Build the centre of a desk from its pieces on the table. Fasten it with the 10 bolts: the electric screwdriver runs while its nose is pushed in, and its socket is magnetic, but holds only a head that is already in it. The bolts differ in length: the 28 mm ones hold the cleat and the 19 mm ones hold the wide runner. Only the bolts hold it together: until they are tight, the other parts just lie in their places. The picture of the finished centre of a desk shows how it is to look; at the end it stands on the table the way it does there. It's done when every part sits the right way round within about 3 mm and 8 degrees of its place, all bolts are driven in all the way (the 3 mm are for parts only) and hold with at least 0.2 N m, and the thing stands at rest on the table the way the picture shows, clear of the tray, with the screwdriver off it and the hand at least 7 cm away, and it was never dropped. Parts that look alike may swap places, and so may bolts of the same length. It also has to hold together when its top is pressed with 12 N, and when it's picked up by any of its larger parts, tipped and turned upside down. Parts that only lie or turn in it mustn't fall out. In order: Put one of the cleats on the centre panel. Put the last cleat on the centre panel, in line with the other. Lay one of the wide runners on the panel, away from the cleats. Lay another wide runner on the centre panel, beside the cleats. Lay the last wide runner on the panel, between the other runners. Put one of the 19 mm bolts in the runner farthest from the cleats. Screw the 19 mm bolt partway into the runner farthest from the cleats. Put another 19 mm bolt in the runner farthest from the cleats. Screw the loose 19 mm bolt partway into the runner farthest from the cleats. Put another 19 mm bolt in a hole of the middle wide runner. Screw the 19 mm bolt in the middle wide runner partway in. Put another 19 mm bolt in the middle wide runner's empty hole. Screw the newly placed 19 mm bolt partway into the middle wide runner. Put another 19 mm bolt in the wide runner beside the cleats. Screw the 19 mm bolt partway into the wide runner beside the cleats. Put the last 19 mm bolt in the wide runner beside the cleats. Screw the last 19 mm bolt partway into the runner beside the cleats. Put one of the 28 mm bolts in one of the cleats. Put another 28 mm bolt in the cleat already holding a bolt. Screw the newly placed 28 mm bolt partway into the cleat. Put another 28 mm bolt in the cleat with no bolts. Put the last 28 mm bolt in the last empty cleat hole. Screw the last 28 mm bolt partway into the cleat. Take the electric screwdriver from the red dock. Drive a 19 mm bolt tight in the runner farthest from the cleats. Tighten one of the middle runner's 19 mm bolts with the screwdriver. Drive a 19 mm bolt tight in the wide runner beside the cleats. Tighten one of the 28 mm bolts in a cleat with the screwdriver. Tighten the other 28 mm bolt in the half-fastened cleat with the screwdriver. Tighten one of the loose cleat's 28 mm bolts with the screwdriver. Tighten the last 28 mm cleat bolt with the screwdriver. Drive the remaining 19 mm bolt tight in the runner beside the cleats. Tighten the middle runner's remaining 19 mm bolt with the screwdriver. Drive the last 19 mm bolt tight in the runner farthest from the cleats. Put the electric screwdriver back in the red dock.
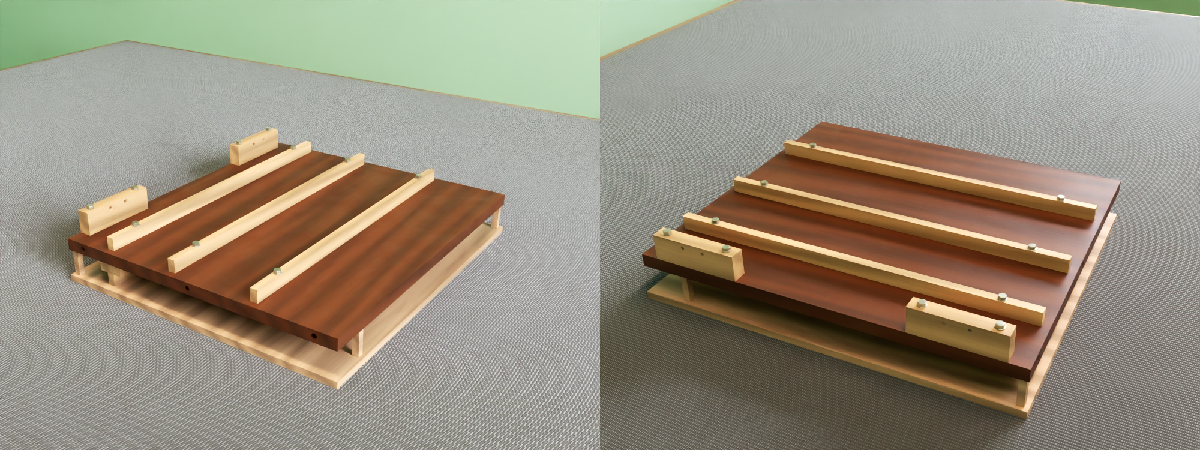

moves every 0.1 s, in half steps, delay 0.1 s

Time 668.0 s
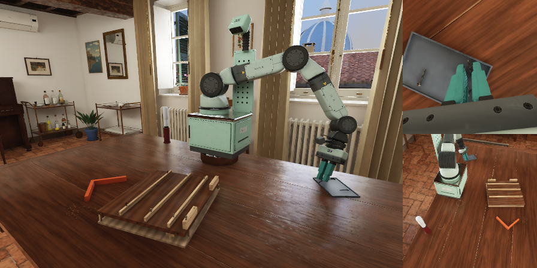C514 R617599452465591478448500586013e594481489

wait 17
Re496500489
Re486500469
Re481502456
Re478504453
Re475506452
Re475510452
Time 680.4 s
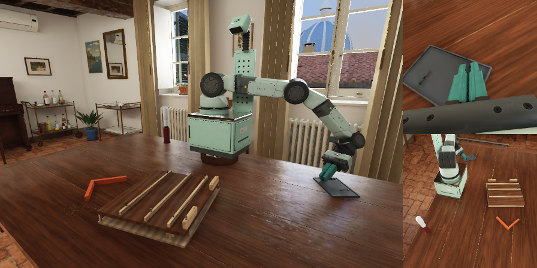C514 R617598453429553454446501584006e599513493

R491474493499502496500
R481464479498502490500
R467458463497502482500
R453458449495504476500
R442464443496506472500
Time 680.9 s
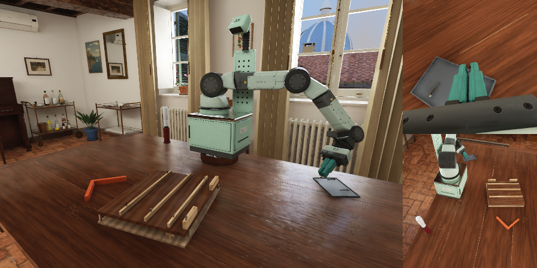C514 R613590448432557454447506585006e597498488

R433466438497506469500
R429468437497506469500
R427470438497508469500
R425470439498508467500
R423470439499508468500
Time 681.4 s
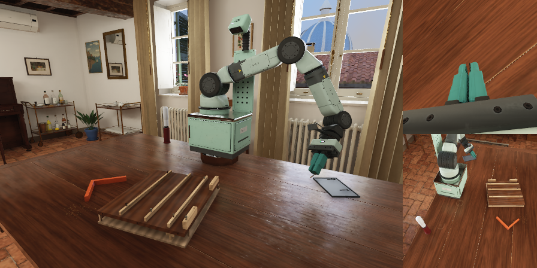C514 R595582432448572454457524587006e584471478

R426474445499510470500
R424476446501510468500
R422476446501510468500
R420478447501510470500
R419482451504510471500
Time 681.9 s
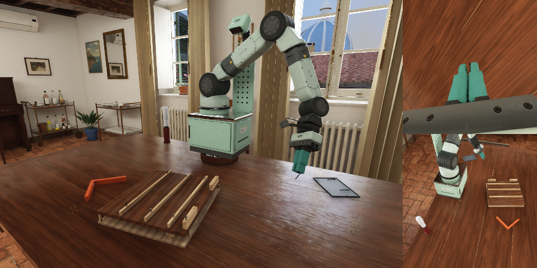C514 R573574416468585457474536590006e565453470

R413484452505512468500
R414486454505512468500
R409488453506512470500
R413490456506512470500
R416494459506512472500e367494459
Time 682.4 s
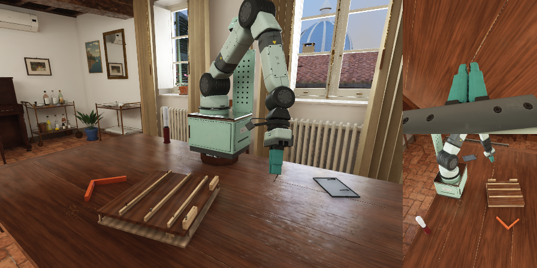C514 R550570404490592463494537593006e543444463

R419496462507510474500e349502463
R423498467507510474500e341514470
R420498469509510473500e335524482
R418500469510510475500
R414502471512510474500
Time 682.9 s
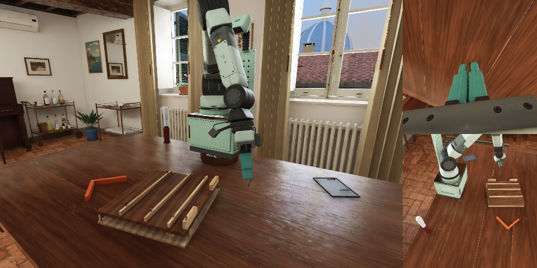C514 R528569394510595469513530595006e502446454

R408504471513512472500
R402502473513514472500e350576527
R401502476513512472500
R409508479513510473500
R421518483513510478500
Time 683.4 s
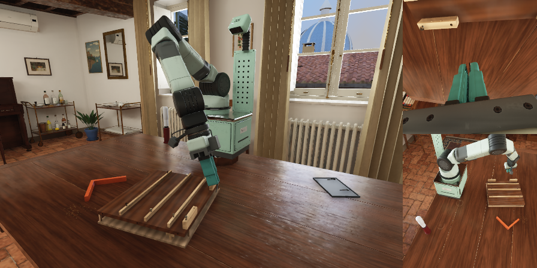C514 R503569387532592478529513595006e461465460

R446524488509508484500
R468530495505504492500
R484530497503502497500
R496524500
R500518500
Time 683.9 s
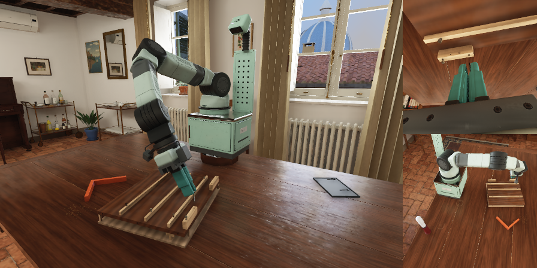C514 R489576385542589482535502594006e449480462

R500510500
R500506500
R500504500
hold
hold
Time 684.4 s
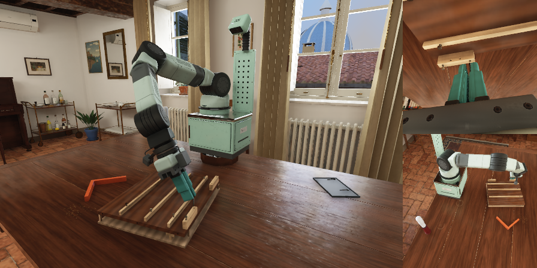C514 R489579385542589482535502594006e449482462

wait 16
R500502500
R502504499
R502504499
hold
hold
